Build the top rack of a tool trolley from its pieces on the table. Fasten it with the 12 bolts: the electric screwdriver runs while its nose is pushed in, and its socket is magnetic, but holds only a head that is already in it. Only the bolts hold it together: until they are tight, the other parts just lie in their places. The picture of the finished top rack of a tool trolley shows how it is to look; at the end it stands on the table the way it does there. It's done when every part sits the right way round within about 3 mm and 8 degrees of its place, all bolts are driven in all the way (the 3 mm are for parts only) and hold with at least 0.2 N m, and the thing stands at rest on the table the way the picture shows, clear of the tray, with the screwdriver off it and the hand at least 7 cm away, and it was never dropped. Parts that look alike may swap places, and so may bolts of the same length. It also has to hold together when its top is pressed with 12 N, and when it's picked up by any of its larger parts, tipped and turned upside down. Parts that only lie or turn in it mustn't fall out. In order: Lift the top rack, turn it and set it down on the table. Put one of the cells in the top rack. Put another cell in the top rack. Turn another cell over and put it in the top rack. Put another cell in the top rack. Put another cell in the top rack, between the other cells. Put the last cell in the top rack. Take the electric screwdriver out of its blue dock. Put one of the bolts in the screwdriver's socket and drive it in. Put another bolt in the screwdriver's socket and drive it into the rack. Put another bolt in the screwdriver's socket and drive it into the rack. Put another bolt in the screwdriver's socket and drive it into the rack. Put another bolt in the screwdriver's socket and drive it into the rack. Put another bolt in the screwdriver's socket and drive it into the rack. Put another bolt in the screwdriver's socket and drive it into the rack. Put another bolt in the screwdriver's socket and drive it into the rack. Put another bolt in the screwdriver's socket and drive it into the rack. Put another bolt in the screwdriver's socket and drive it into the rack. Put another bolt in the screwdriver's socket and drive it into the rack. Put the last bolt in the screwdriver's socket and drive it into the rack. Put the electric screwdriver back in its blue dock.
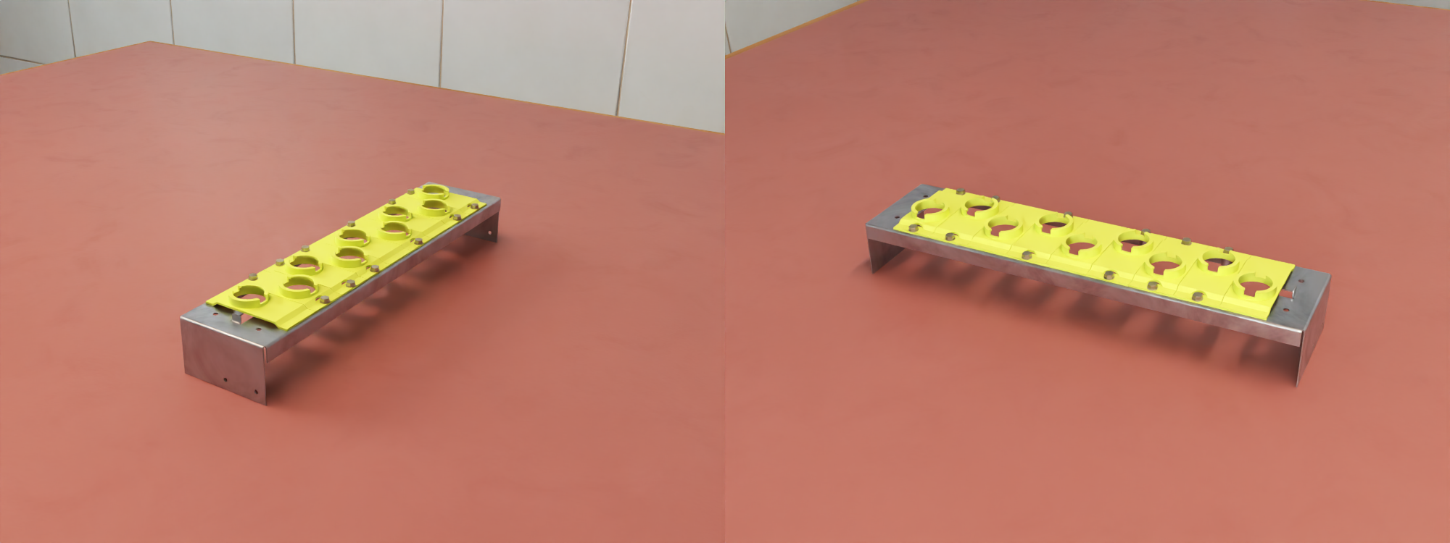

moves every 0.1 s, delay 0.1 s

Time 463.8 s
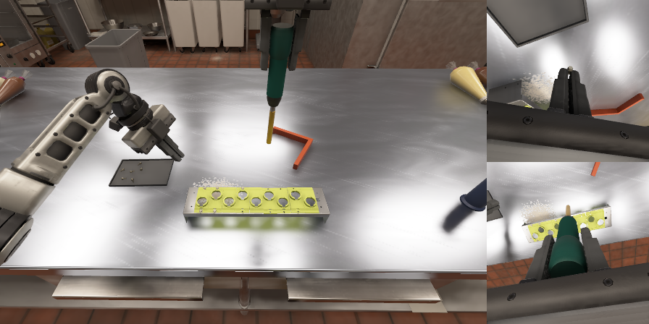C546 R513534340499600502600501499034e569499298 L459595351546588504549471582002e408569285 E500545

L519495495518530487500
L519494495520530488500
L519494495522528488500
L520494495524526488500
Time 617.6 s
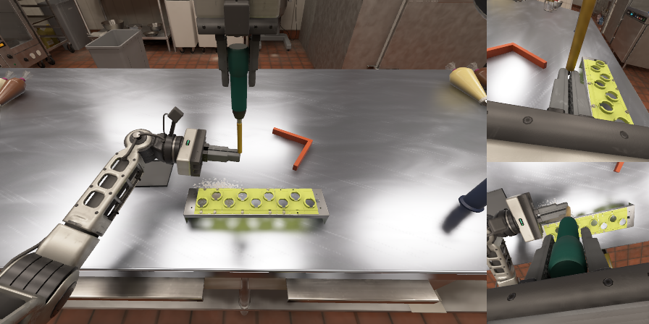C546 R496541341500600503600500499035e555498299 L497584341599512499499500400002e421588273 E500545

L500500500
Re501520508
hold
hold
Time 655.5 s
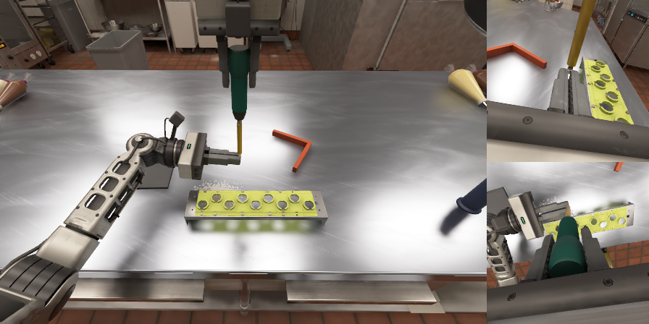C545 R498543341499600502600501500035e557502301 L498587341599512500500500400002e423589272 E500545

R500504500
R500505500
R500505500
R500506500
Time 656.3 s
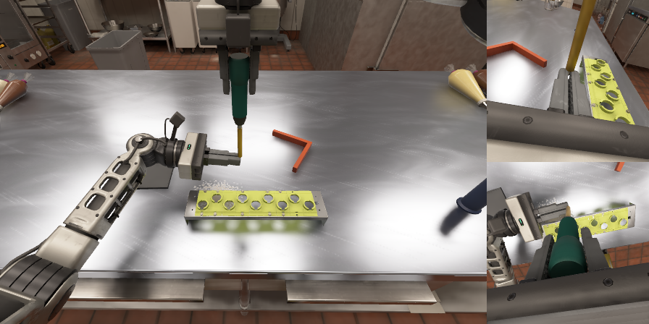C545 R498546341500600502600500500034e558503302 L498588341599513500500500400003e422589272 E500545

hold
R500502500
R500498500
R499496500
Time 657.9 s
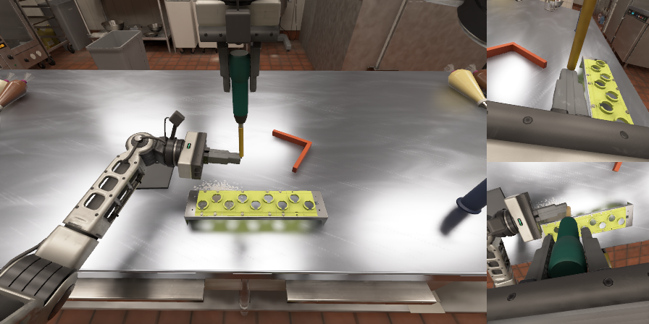C545 R498545341501600502600499500035e557505302 L498587341599513500500500400000e422589272 E500545

hold
hold
hold
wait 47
L500500500500500499514
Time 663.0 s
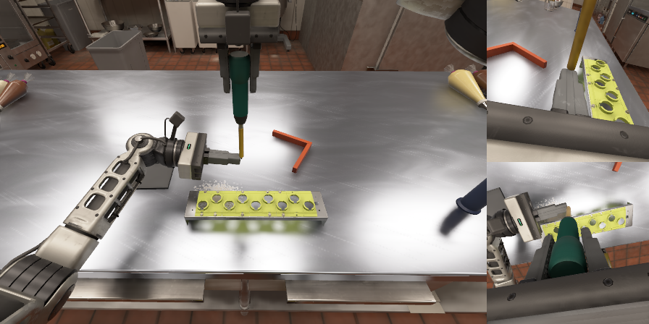C545 R498545341501600502600499500035e557507303 L498588341599513500500500400000e422589272 E500545

L499500500500500499510
L498499499
R500499500 L495499500
R500498500 L494499500
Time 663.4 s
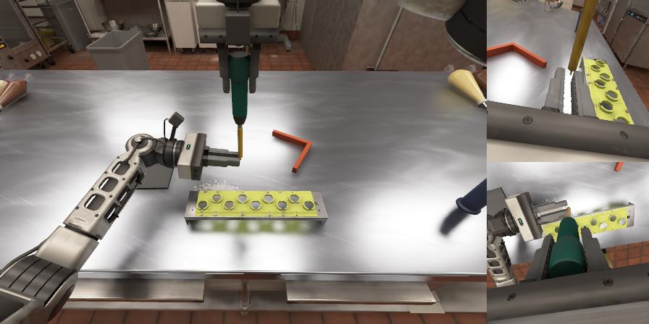C545 R498545341500600502600500500035e558507303 L497588341599512500500500400010e422589272 E500545

L493500500
R501498500 L494500500
R500497500 L496501500
hold
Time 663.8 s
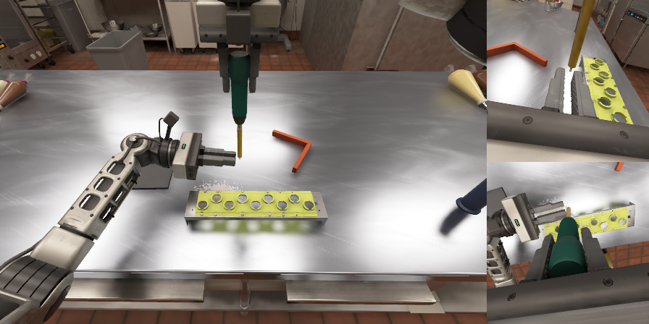C545 R498545341499600502600501500035e558507303 L495588341599512500500500400010e421589271 E500545

hold
hold
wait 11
R500498500 L499500500
R500496500 L498500500
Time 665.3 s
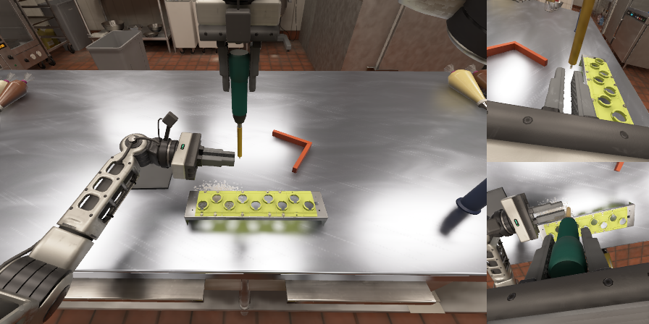C545 R498544341499600502600501500035e558506303 L494588341599512500500500400010e421589271 E500545

R500495499 L495500499500500501500
R502495499 L493501497500500502500
R508498496 L498502492500500504500
R515502492 L507503486500500507500
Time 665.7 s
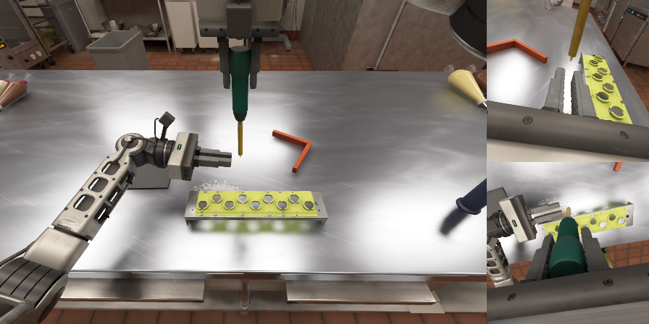C545 R499543340499600502600501500035e559506302 L492588339599515500500500400010e419589270 E500545

R525506488 L520503480500500510500e498504493
R533510485501500500500 L531504476500500512500
R539513482 L538505473500500513500
R542513480 L539505472500500514500
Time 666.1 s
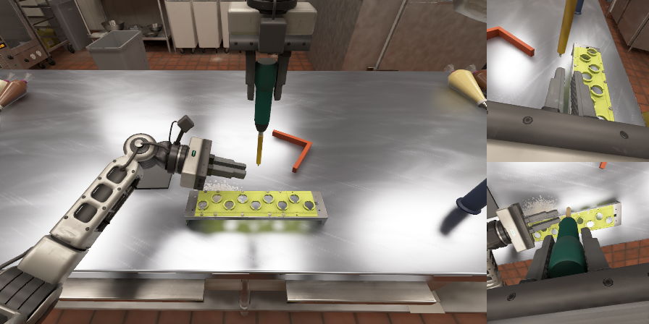C545 R513548334499600504600501500035e576509300 L505590329595533500500500400010e418590268 E500545

R538513482 L539505472500500514500
R531514485500500499500 L539506473500500514500
R522514490 L536506476500500512500e521501510
R514511494 L531507480500500510500
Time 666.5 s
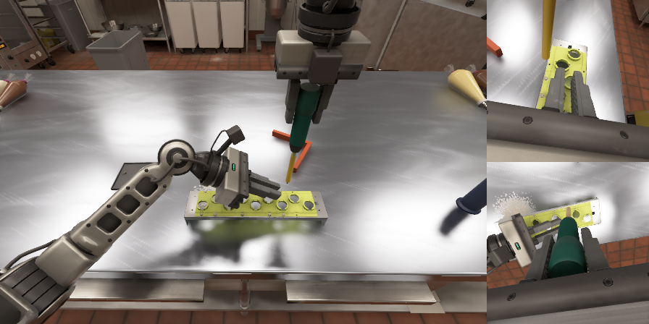C545 R527554328500600504600500500035e591513295 L522592317586551500500500400010e424590272 E500545

R506508497 L524509486500500507500
R502505500 L517510492500500504500
L510509496
L505507499
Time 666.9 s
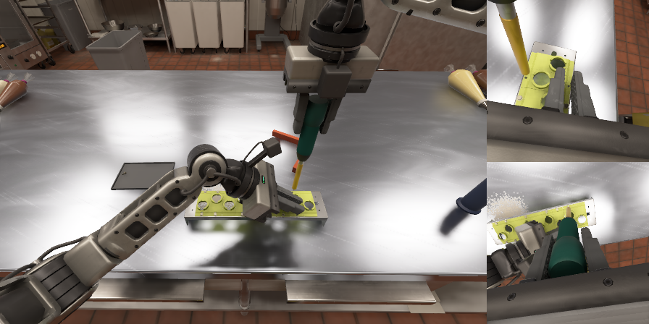C545 R529557327500600504600500500035e593515294 L530596313582557500500500400010e430591273 E500545

L501506500
hold
L499502500
hold
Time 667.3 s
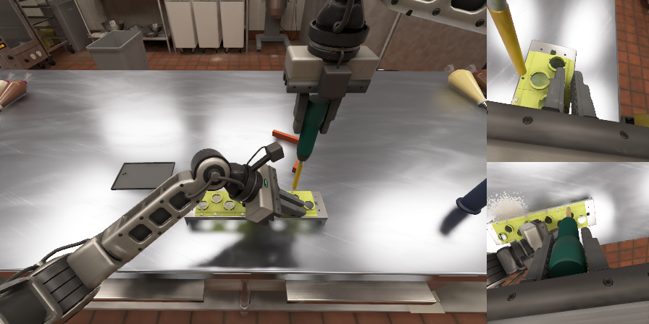C545 R529557327500600504600500500035e593514294 L531598313582557500500500400010e430591273 E500545

L500500500
hold
hold
hold
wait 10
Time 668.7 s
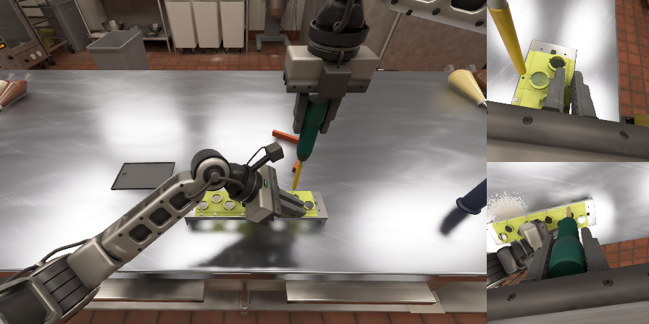C545 R529557327500600504600500500035e593514294 L531598313582557500500500400010e430591273 E500545

hold
hold
hold
hold
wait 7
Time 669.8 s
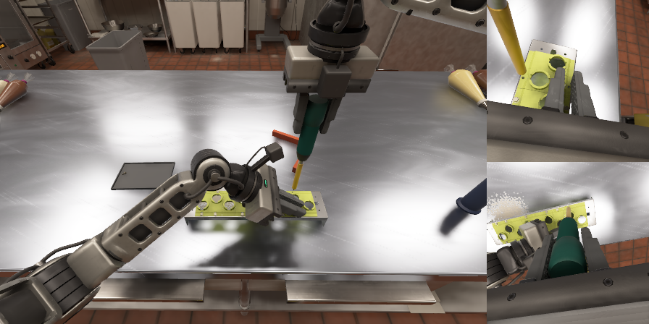C545 R529557327500600504600500500035e593514294 L531598313582557500500500400010e430591273 E500545

hold
R499501500 L500501500
R499503500 L500503500
R499503500 L500503499
R500503500 L500503499
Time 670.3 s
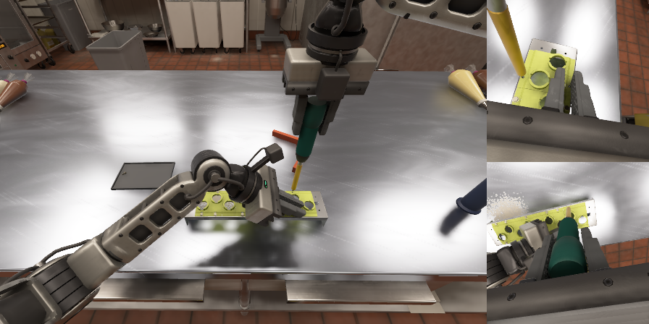C545 R528558327500600504600500500035e593515295 L531599313582557500500500400010e430591273 E500545

R500503500
R500503500
R500502500
R500501500
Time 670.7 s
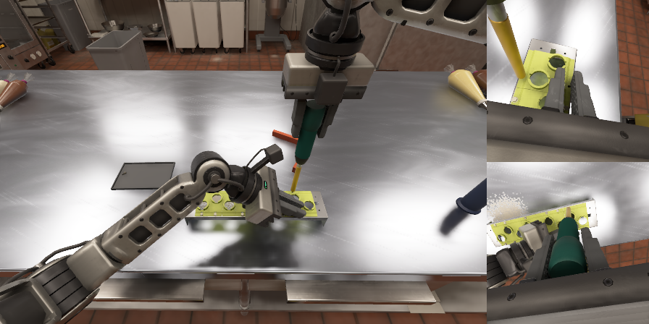C545 R528559327500600504600500500035e593516295 L531599313582557500500501400010e430591272 E500545

hold
R500500500
hold
hold
Re500511502 Le492491509
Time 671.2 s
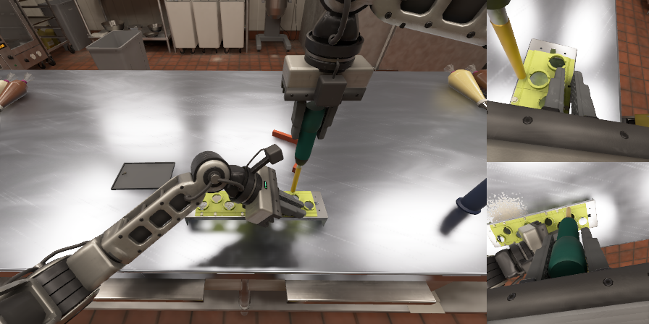C545 R528560327500600504600500500035e593516295 L531599313582557500500501400010e430591272 E500545

hold
hold
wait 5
R500500500
R500503500
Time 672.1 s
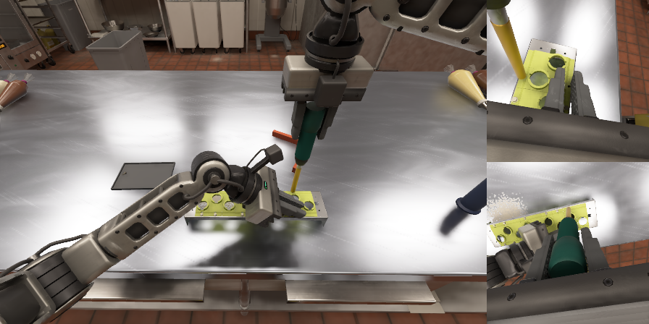C545 R528560327500600504600500500035e593519296 L531599313582557500500501400010e428589274 E500545

R500505500
R500505500
R500506501
hold
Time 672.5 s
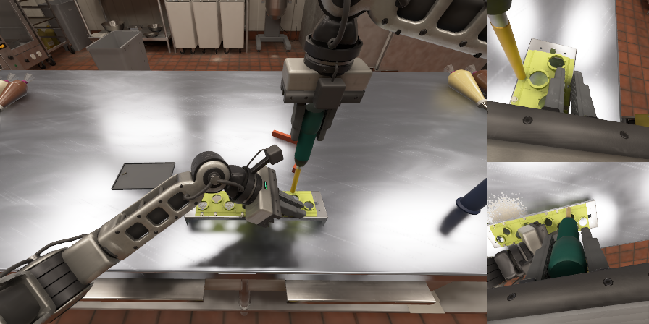C545 R528561327500600504600500500035e593519296 L531599313582557500500501400010e428589274 E500545

hold
hold
hold
R500504500
